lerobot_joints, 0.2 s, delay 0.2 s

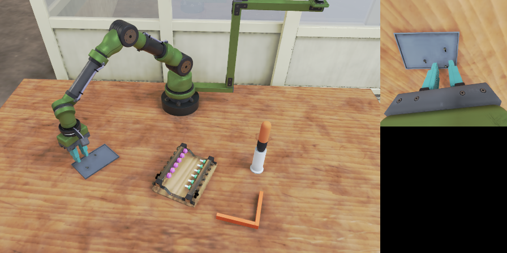R joints 44 43 3 83 -19 63 64, 369 -334 42, 0 0 -100, 85 -52 0, 26. Camera 1109 109 884, -74 -4 -68, -6 100 0
{"j1.pos": 44.0, "j2.pos": 43.4, "j3.pos": 2.7, "j4.pos": 83.2, "j5.pos": -19.1, "j6.pos": 62.9, "j7.pos": 63.5, "grip.pos": 28}

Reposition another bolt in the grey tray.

{"j1.pos": 44.0, "j2.pos": 45.0, "j3.pos": 2.5, "j4.pos": 81.9, "j5.pos": -18.9, "j6.pos": 62.4, "j7.pos": 63.7, "grip.pos": 28}
